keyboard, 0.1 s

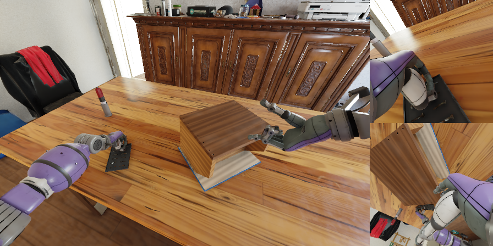R 197 249 306, -84 1 54, 0 100 -1, 72, tips 15 -12 123, 15 105 124, 6 44 75, -10 41 66. L -300 564 494, 20 97 15, 7 14 -99, 0, tips 18 -40 104, 19 -54 108, 6 -43 71, -10 -40 63. Base. Head 7 39. Camera 564, 0 64 77, 100 0 0

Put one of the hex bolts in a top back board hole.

-
